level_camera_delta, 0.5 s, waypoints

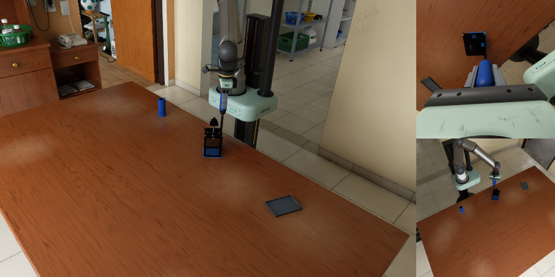R 91 621 1280, -1 100 0, -4 0 100, 31. Base. Camera 848, 2 53 85, 100 -4 0

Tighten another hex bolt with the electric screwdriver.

R500505481517501500490
